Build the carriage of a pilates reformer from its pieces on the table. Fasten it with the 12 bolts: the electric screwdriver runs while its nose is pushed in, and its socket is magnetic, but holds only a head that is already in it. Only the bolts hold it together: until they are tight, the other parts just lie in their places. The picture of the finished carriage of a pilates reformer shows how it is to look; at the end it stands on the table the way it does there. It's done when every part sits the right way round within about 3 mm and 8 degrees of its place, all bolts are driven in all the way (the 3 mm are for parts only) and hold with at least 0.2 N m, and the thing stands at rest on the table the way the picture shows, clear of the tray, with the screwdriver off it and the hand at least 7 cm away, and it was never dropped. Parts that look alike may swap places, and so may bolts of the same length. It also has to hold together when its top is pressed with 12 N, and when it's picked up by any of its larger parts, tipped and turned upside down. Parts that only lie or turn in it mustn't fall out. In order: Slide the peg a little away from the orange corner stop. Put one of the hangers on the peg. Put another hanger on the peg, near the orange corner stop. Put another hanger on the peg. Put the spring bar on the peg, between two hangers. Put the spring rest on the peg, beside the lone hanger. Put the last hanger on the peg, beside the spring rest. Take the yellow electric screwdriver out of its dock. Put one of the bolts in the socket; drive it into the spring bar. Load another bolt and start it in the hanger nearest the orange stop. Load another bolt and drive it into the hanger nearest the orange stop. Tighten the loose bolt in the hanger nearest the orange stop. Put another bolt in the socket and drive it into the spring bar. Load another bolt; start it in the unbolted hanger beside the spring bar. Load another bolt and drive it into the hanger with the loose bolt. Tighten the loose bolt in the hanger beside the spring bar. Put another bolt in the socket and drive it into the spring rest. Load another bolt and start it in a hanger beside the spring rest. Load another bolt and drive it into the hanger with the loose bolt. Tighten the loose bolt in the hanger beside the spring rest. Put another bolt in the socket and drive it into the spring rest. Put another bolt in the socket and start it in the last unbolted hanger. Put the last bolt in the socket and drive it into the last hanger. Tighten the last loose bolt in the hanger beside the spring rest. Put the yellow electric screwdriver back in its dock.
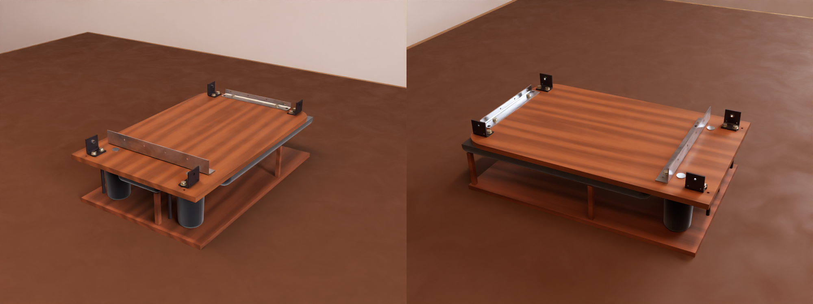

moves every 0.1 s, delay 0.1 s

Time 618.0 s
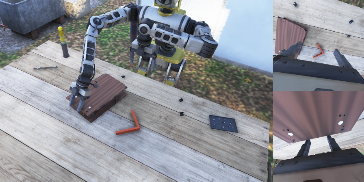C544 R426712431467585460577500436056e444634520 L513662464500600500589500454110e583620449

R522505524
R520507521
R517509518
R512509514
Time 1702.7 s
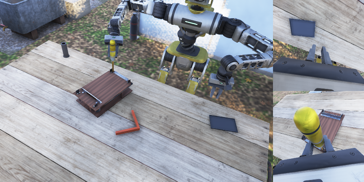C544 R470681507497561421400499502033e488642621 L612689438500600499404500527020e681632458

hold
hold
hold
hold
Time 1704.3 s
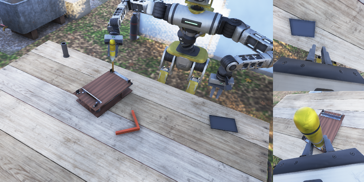C544 R470680507498561421400499502033e488642620 L611689438500600499404500527020e681632458

hold
hold
hold
hold
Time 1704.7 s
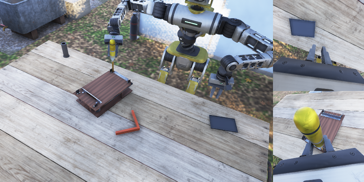C544 R470680507498561421400499502033e488642620 L611689438500600499404500527020e681632458

hold
hold
hold
hold
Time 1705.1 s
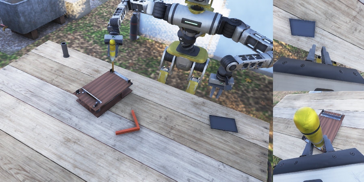C544 R470680507498561421400499502033e488642620 L611689438500600499404500527020e681632458

hold
hold
hold
hold
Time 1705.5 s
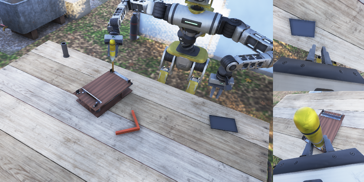C544 R470680507498561421400499502033e488642620 L611689438500600499404500527020e681632458

hold
hold
hold
hold
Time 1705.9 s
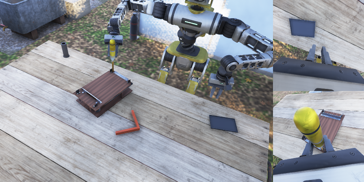C544 R470680507498561421400499502033e488642620 L611689438500600499404500527020e681632458

hold
hold
hold
hold
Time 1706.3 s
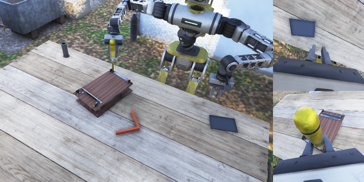C544 R470680507498561421400499502033e488642620 L611689438500600499404500527020e681632458

hold
hold
hold
hold
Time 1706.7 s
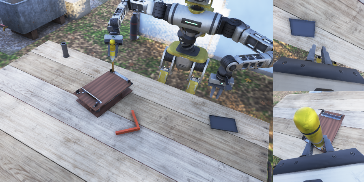C544 R470680507498561421400499502033e488642620 L611689438500600499404500527020e681632458

R501500501500497500500
R501499501500495500500
hold
R501498500501499500500
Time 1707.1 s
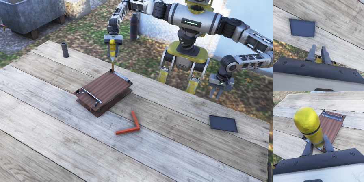C544 R470680507501561421400499498033e488642620 L611689438500600499404500527020e681632458

hold
R500497500
R500496500
R500495500 L501500500
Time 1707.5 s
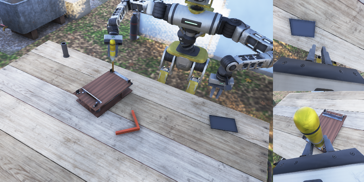C544 R470680507502561421400499497033e488642620 L611689438500600499404500527020e681632458

R500496501
hold
R500498500
hold
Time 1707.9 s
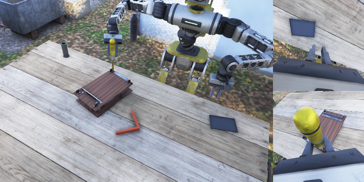C544 R470679507502562421400499497033e488642620 L612689438500600499404500527020e681632458

R500499500
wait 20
R500498500
R500497500
R500496500
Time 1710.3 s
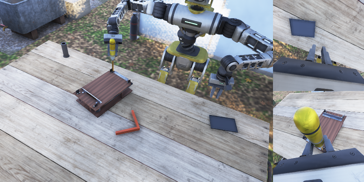C544 R470679507502562421400499497033e488642620 L612689438500600499404500527020e681632458

R499497500
R499499498
R498499497
R497499496
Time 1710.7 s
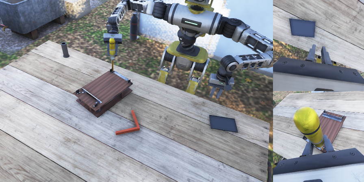C544 R470678507502562421400499497033e487642619 L612689438500600499404500527020e681632458

R496499497
R497499497
R498500497
hold
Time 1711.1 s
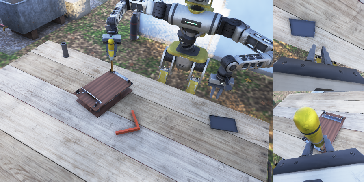C544 R468678505502561421400499497033e485641618 L612689438500600499404500527020e681632458

R500502500
R500502500
R500501500
R500500500
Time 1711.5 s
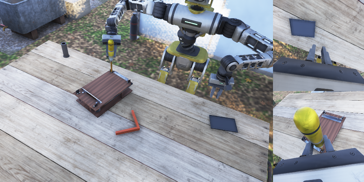C544 R468679505502561421400499497033e485641617 L612689438500600499404500527020e681632458

R500500500
hold
R501500500
R501501500
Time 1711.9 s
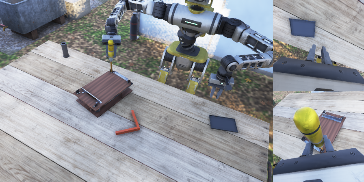C544 R468679504502561421400499497033e485641617 L612689438500600499404500527020e681632458

hold
hold
hold
hold
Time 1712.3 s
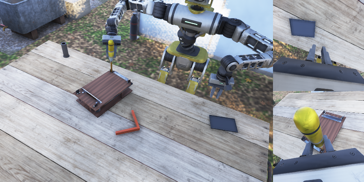C544 R468680504501561421400499497033e485641617 L612689438500600499404500527020e681632458

hold
hold
hold
hold
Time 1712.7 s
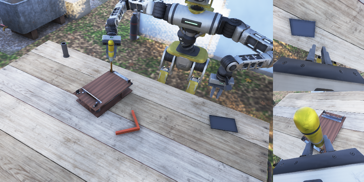C544 R468680504501562421400499497033e485641617 L612689438500600499404500527020e681632458

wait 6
R500501500
R500503500
R499505500
R499506500
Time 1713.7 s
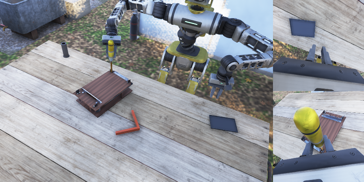C544 R468680504501561421400499497033e485640617 L612689438500600499404500527020e681632458

R499506500
R500506500
hold
hold
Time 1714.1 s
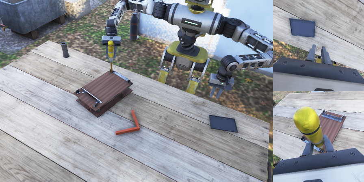C544 R468681505502561421400499497033e485640617 L612689438500600499404500527020e681632458

R500504500500500500500
hold
hold
R500505501
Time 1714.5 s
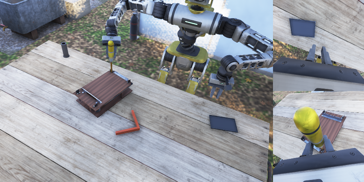C544 R468681505502561421400499497033e485640617 L612689438500600499404500527020e681632458

hold
R501505500
hold
R500504499
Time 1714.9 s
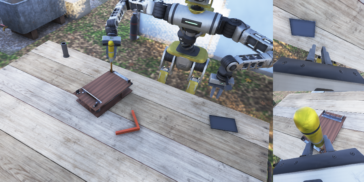C544 R468681505501561421400498497033e485640618 L612689438500600499404500527020e681632458

R500505500
R500505500
hold
R500505500e500504499
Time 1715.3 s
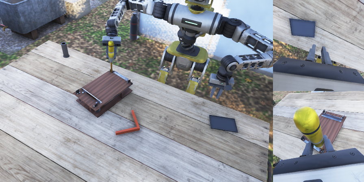C544 R468681505502561421400499497033e485640617 L612689438500600499404500527020e681632458

hold
hold
hold
hold
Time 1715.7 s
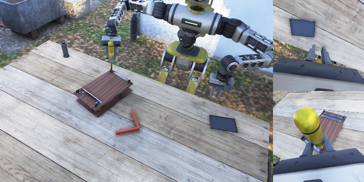C544 R468681504502561421400499497033e485641617 L612689438500600499404500527020e681633458

hold
R500504500
R500502500
R500501500
R500500500
R500499500
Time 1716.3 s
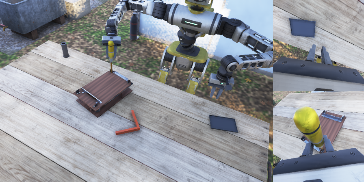C544 R468681504502561421400499497033e485641617 L612689438500600499404500527020e681633458

hold
hold
hold
hold
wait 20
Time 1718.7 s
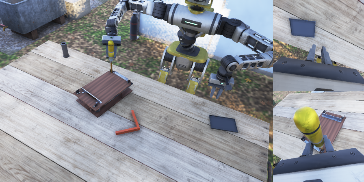C544 R468680504502561421400499497033e485641617 L612689438500600499404500527020e681633458

hold
hold
hold
hold
R500500500500498500500
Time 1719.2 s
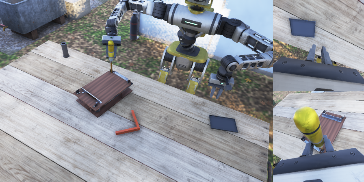C544 R468680504502561421400499497033e485641617 L612689438500600499404500527020e681633458

R501500500500495500500
R501499499500495500500
hold
R500498500
